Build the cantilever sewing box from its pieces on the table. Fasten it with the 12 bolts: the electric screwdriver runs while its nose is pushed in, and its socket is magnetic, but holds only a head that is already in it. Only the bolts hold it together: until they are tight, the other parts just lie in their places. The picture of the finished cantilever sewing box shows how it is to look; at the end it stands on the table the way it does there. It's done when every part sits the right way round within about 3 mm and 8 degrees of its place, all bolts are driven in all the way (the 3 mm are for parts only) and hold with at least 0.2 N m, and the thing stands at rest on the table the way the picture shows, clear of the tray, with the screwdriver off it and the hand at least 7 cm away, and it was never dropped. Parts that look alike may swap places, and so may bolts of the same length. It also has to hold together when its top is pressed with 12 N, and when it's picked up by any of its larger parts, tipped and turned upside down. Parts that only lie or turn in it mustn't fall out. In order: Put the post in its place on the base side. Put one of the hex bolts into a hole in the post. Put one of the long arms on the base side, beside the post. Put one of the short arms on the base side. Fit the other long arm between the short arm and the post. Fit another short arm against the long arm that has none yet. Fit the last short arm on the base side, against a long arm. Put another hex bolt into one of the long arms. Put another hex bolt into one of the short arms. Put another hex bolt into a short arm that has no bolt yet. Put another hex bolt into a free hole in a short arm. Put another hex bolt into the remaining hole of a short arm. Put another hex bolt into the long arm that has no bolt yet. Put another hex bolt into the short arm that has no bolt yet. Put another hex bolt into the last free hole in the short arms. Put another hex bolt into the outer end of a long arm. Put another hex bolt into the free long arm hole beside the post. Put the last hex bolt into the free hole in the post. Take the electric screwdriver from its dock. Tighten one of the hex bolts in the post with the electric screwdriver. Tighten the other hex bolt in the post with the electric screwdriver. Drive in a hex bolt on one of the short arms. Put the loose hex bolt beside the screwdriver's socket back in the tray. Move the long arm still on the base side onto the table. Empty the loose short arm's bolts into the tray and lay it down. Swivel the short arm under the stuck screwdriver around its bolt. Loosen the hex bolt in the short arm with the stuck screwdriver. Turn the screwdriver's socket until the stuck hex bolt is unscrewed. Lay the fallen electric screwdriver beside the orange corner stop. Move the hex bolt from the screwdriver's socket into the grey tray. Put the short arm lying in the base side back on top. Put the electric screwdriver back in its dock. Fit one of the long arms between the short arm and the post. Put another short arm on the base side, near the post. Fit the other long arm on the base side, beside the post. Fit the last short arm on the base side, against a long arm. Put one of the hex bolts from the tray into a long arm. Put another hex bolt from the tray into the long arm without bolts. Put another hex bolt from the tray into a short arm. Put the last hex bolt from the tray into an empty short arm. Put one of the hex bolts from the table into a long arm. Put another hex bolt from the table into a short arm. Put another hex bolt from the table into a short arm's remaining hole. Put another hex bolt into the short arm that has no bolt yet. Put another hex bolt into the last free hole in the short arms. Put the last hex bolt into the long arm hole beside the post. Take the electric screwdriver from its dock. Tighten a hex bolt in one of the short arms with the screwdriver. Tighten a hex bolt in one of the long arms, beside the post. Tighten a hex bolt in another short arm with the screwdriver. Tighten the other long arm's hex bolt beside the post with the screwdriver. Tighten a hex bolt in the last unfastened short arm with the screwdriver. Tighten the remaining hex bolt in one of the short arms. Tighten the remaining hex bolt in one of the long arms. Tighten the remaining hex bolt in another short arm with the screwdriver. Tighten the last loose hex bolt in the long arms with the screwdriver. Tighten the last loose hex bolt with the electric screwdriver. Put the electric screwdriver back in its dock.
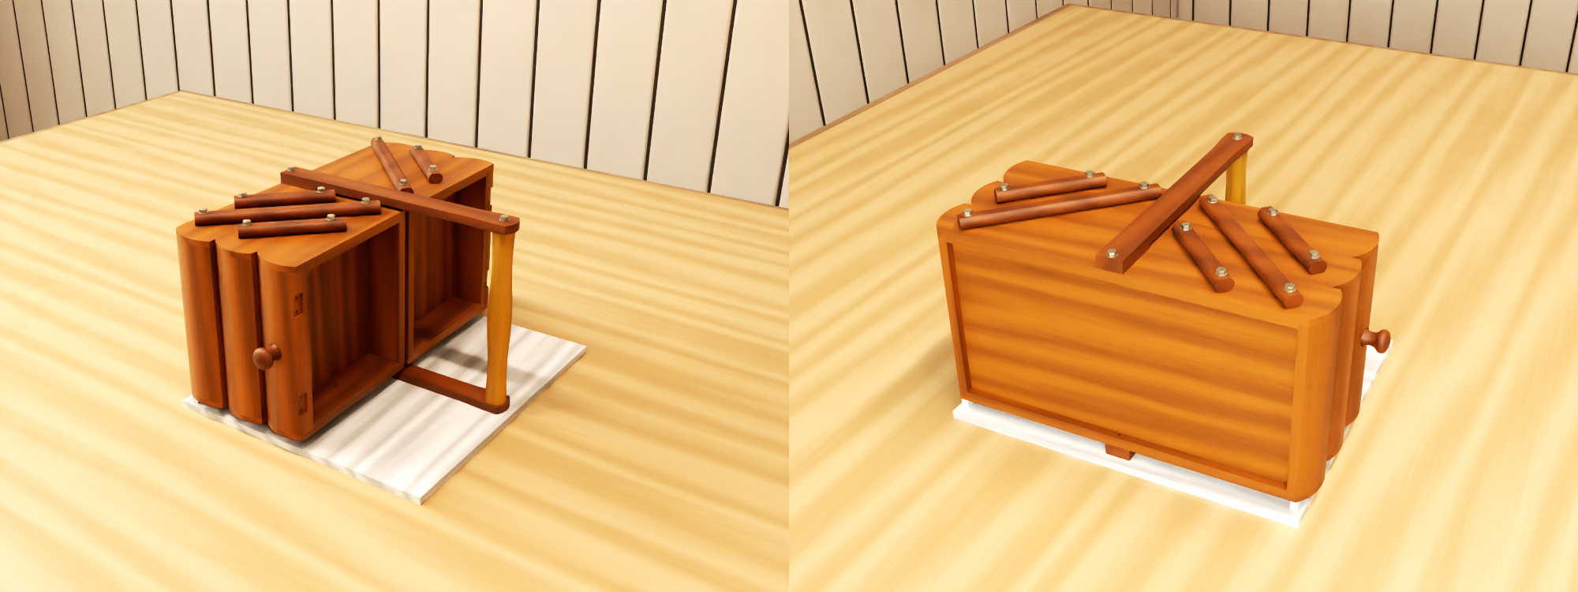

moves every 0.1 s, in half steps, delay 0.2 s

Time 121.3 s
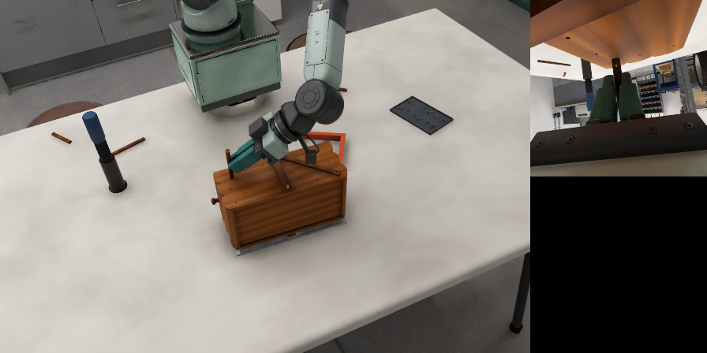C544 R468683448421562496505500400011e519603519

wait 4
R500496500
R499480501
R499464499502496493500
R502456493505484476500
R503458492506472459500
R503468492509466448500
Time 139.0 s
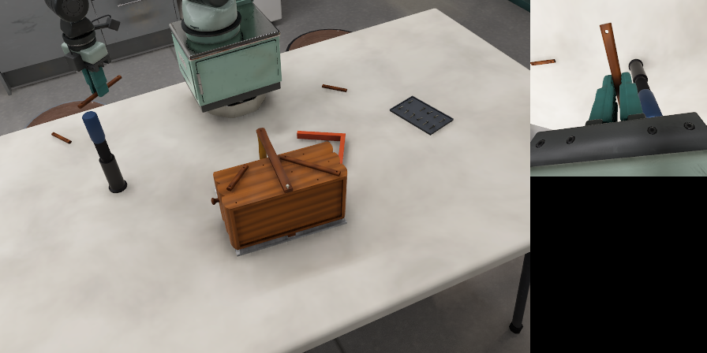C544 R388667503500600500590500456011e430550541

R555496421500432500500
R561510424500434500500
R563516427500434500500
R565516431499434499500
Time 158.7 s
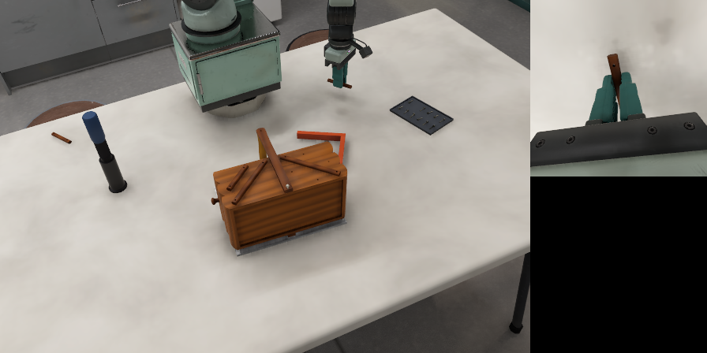C544 R539719564500600500434500425011e520583540

R508466400500556500500
R500464401500556500500
R495464398500556500500
R492466401499556501500
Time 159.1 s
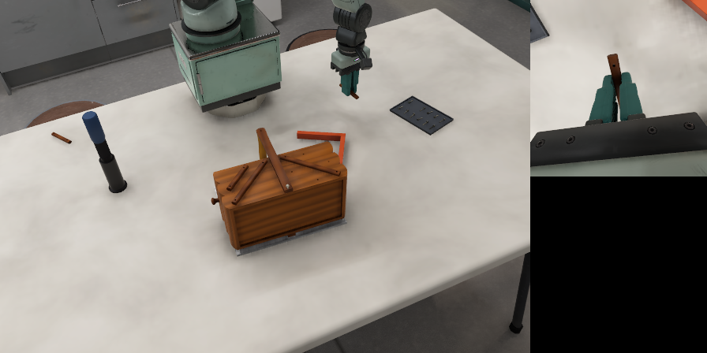C544 R542711542500600500408500460011e507579525

R488466399499556501500
R482468402500554500500
R473466404500556500500
R466464411500558500500
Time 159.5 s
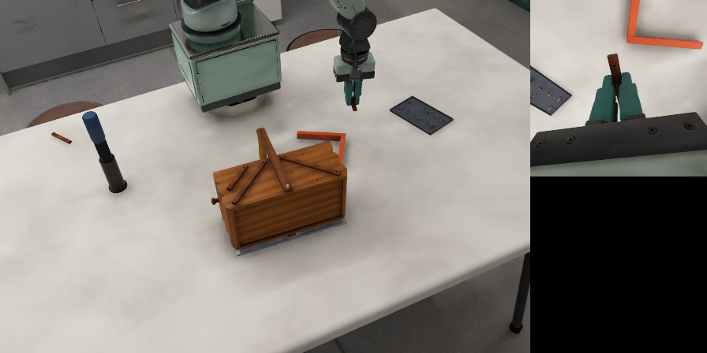C544 R540703520500600500400500502011e495576516

R455462414500564500500
R446462422500564500500
R440460427499566501500
R436458434499566501500
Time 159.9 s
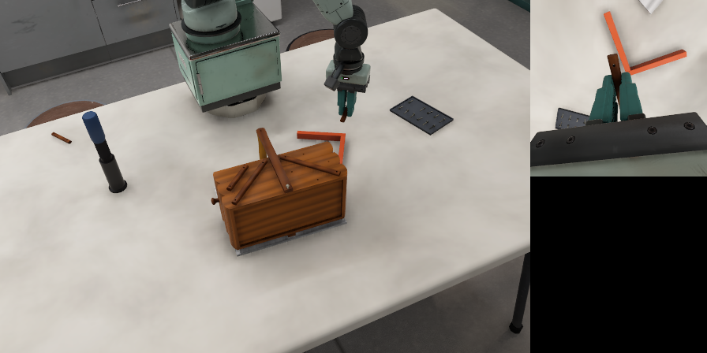C544 R532695501500600500412500547011e482571513

R438458437500566500500
R443460439500566500500
R451464433500566500500
R460468422500568500500
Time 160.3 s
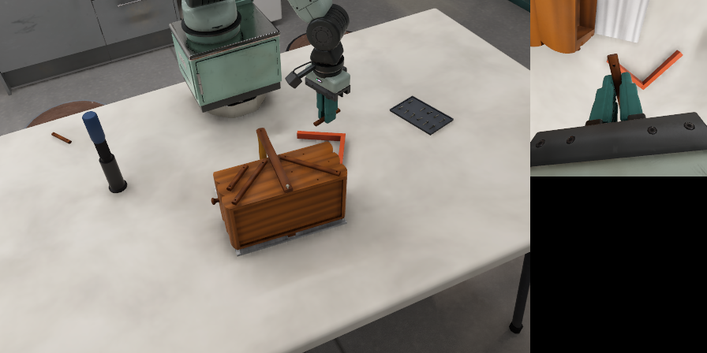C544 R518686486500600500446500584011e472565514

R467480415500568500500
R473492410500566500500
R476504407500564500500
R478514406499564501500
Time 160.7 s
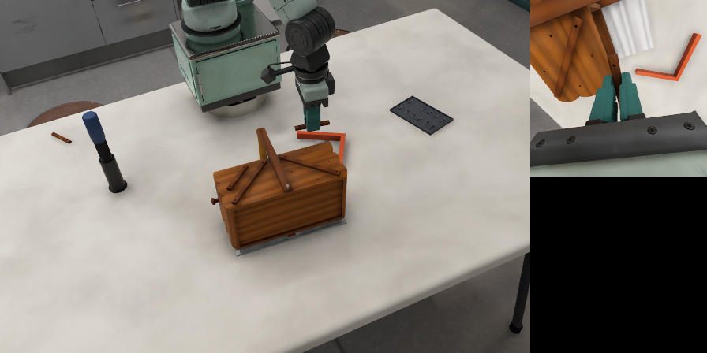C544 R510680469500600500494500600011e469567511

R481524422499556501500
R486532439500544500500
R491534462500528500500
R498528486
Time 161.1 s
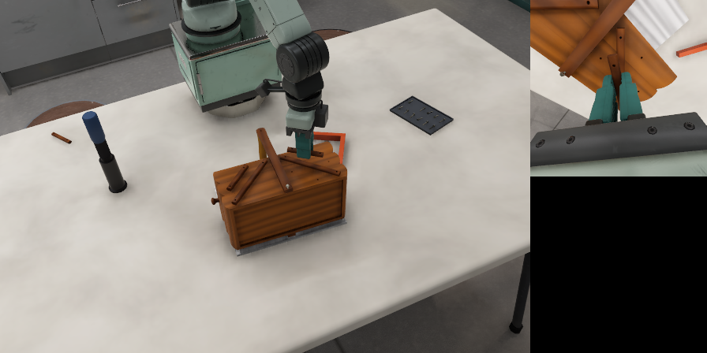C544 R506684450500600500539500592011e472576503

R500518497
hold
hold
hold
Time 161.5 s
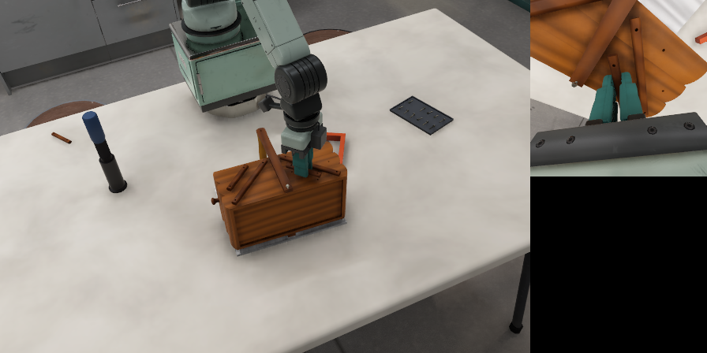C544 R505689446500600500546500589011e473579501

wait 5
R500502500
R500506500
R500510500
R500510500499502501500
R500510500
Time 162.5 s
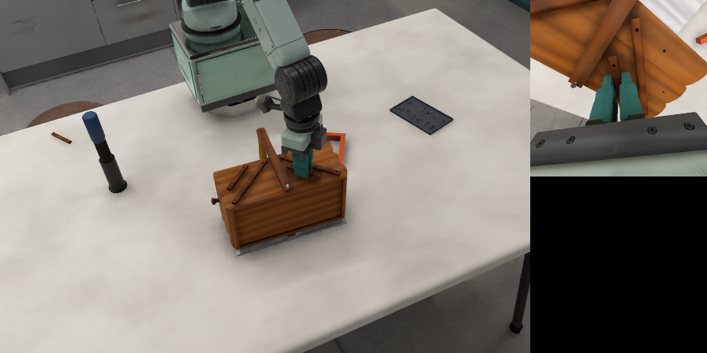C544 R505690447500600500546500589011e473580500

R500510500500500500500
R499508501
R500500500
hold
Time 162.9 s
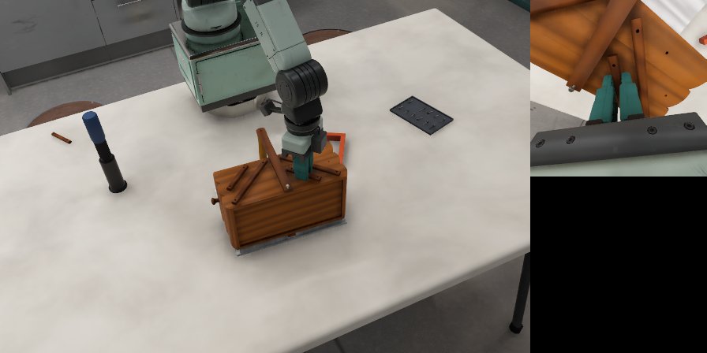C544 R505692447500600500546500589011e473580500

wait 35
R500500500500500500514
R500500500500500500505
hold
R500488500
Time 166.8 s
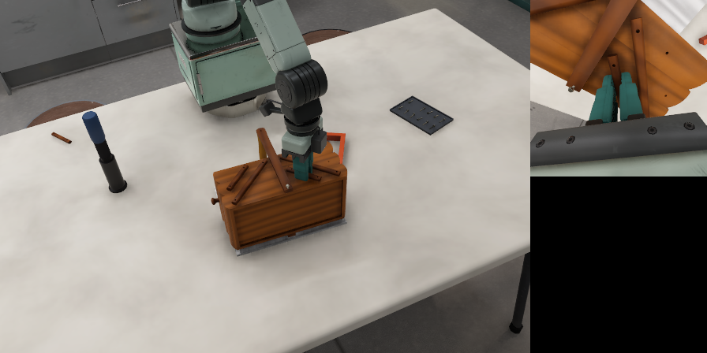C544 R505692447500600500546500589022e473580500

R499470501
R480456511500510500500
R451452527500526500500
R428456537500540500500
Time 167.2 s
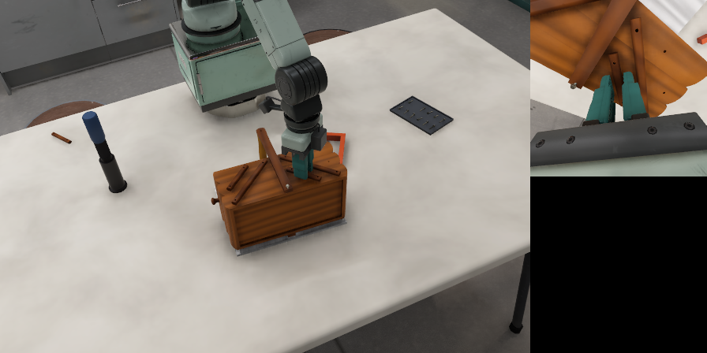C544 R505687447500600500547500588016e472576502

R415464544500546500530
R409472546500550500500
R409478546501550501500
R405480539501552501500
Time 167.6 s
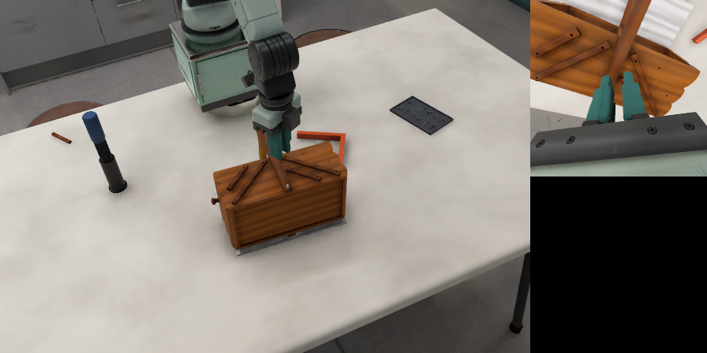C544 R488679455500600500572501570019e464564513

R401480529500556500500
R398480516501556499500
R398480505501554499500
R397482501501552501500
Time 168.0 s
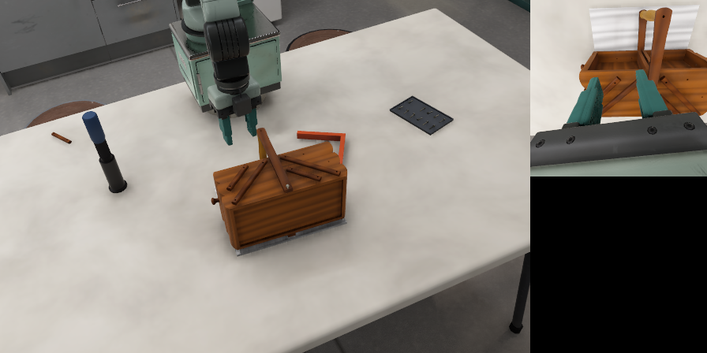C544 R467674463500600500594500535046e456558520

R397482501501550501500
R395482505500548500500
R393482512500546500500
R393484518500546500500
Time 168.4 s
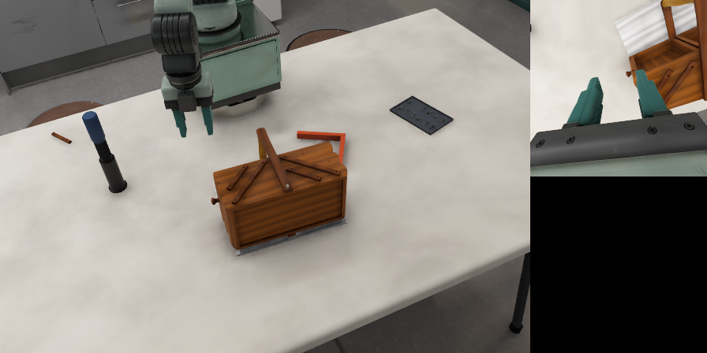C544 R444670463500600501600500496046e449556523

R397484522501542501500
R399484526501540501500
R400486531499542501500
R401488538499542501500
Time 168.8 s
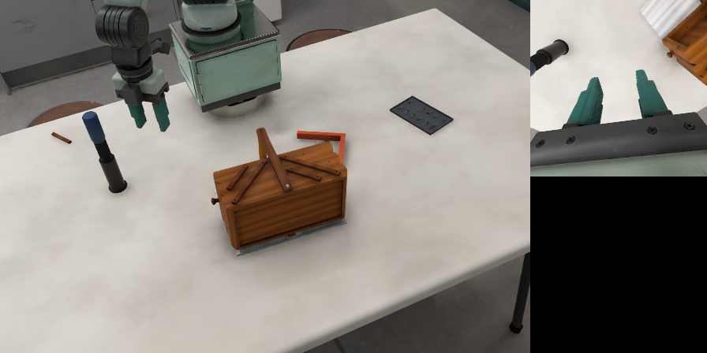C544 R421666467500600501593500463046e442555525

R402488545500540500500
R405490551500540500500
R410492554500540500500
R412496561501540501500
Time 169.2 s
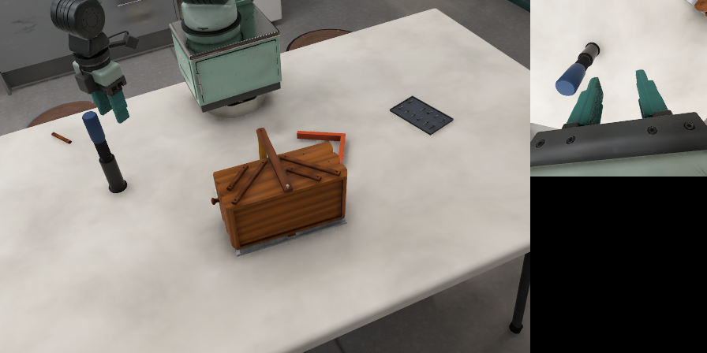C544 R399663475501600500577500436046e436555528

R416502565501540501500
R420512569500540500500
R425524570500542500500
R433538568500540500500
